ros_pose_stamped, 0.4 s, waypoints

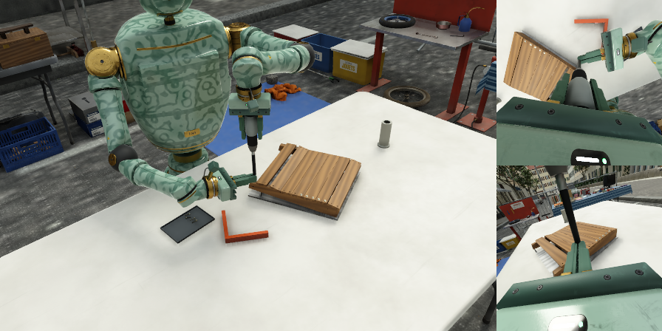R 520 82 142, 0 99 -11, 100 0 0, 1. L 522 90 296, 0 0 -100, -50 -87 0, 36. Base. Camera 1468 -292 893, -77 30 -57, 40 92 -6
right_pose: {position: {x: 0.5200, y: 0.0818, z: 0.1418}, orientation: {x: -0.527, y: -0.528, z: -0.470, w: 0.473}}
right_gripper: {position: 0.0013}
left_pose: {position: {x: 0.5216, y: 0.0897, z: 0.2959}, orientation: {x: -0.966, y: 0.259, z: 0.002, w: 0.001}}
left_gripper: {position: 0.0362}
base: {forward: 0.0000, left: 0.0000, turn_left: 0.000}

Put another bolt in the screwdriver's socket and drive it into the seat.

right_pose: {position: {x: 0.5197, y: 0.0822, z: 0.1411}, orientation: {x: -0.527, y: -0.528, z: -0.469, w: 0.473}}
right_gripper: {position: 0.0163}
left_pose: {position: {x: 0.5215, y: 0.0894, z: 0.2972}, orientation: {x: -0.966, y: 0.259, z: 0.001, w: -0.001}}
left_gripper: {position: 0.0263}
